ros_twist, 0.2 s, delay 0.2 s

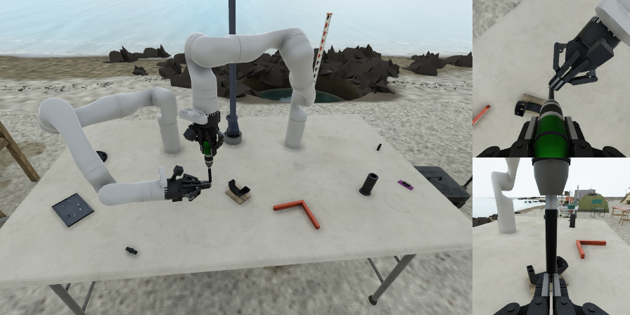R 464 -148 119, -25 95 -16, 97 25 0, 3. L 457 -124 283, 0 0 -100, -57 -82 0, 30. Camera 1085 -98 741, -78 9 -62, 9 100 2

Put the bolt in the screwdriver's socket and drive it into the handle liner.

right_twist: {linear: {x: 0.000, y: 0.000, z: 0.000}, angular: {x: 0.00, y: 0.00, z: 0.00}}
right_gripper: {position: 0.002}
left_twist: {linear: {x: -0.002, y: -0.001, z: 0.024}, angular: {x: 0.00, y: 0.00, z: 0.00}}
left_gripper: {position: 0.021}
